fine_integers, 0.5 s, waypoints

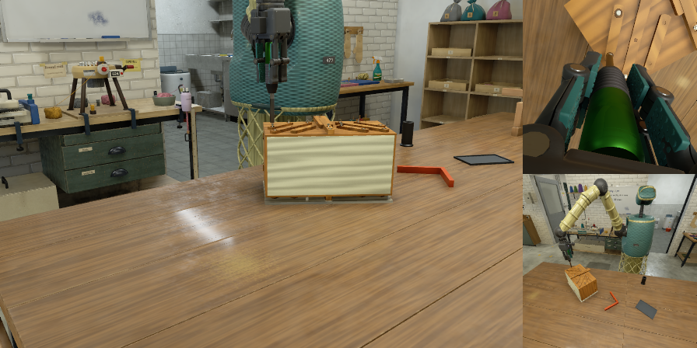R 649 -588 301, -1 3 -100, 99 16 -1, 29. Base. Camera 1552 -1230 387, -79 54 -29, 56 83 -1
64864,-58824,30142,-20221,-23647,-280,2907,0,0,0

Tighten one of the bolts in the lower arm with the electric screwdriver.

64811,-58547,29142,-20252,-23679,-156,104,8,4,1
